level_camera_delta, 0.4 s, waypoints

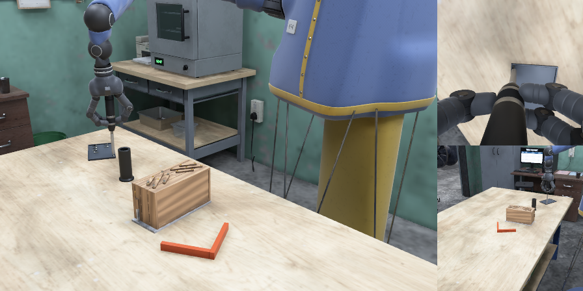R -374 467 1394, 3 100 6, -96 5 -27, 16, tips 0 -24 159, 15 18 158, -15 11 160. Base. Camera 593, 0 37 93, 100 0 0

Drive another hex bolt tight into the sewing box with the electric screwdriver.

R488501525479510486485t500512494i500484489m500498500 B500500500
